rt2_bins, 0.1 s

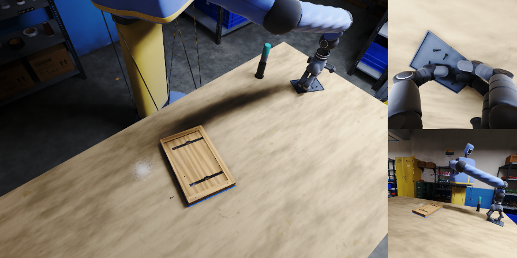R 816 90 18, 0 0 -100, -32 -95 0, 17, tips 0 -20 159, 15 19 160, -15 20 160. Base. Camera 732 -1055 954, -27 53 -80, 89 45 1

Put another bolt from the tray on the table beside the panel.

0 128 128 126 128 128 128 238 128 129 128 128 126 128 128 126 128 128 128 128
